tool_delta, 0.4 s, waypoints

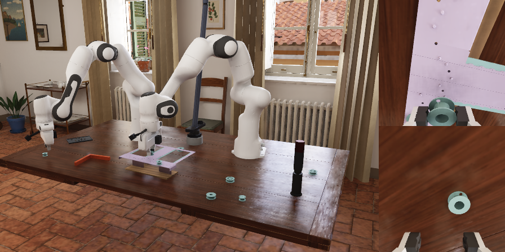R -796 611 1815, 0 100 0, -52 0 85, 44. L -193 559 1564, 0 100 0, 29 0 96, 27. Camera 669, 0 27 96, 100 1 0

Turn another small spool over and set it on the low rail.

R517522521500501501500 L500500500500500500495
